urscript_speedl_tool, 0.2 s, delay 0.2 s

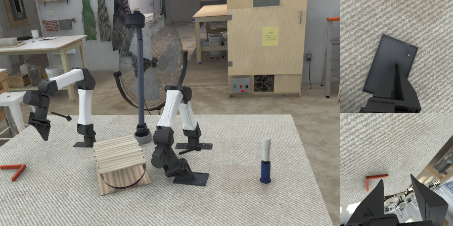R -654 666 1452, -22 85 -47, 43 -35 -83, 69. L 35 834 1287, 41 91 -5, -13 1 -99, 6. Camera 852, -3 37 93, 100 8 0

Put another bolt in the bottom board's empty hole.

speedl(in_tool([0.000, 0.000, 0.000, 0.00, 0.00, 0.00]), a=5) # right
rq_move(21) # right
speedl(in_tool([-0.048, -0.037, -0.186, -0.33, -0.26, -0.22]), a=5) # left
rq_move(244) # left
